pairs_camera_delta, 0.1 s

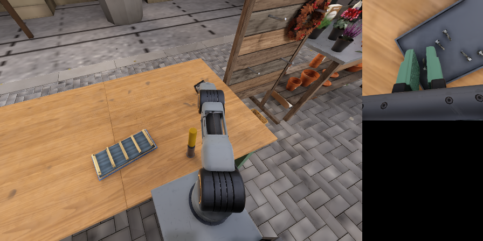R 219 -68 995, 52 69 50, -43 72 -55, 14. Base. Camera 774, 0 -61 -79

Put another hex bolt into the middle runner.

position x=+0 y=+1 z=+1 rotation rx=+0.0 ry=+0.0 rz=+0.0 grip=-3
